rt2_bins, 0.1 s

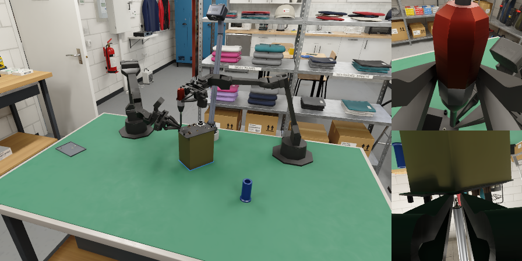R 290 -93 957, -11 95 -28, -99 -9 6, 7. L 288 -78 1095, 83 -48 -29, -50 -87 2, 33. Camera 1341 318 1507, -85 -26 -45, -29 96 0

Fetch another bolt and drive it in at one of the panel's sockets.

0 128 128 128 128 128 128 219 128 128 127 129 129 128 168
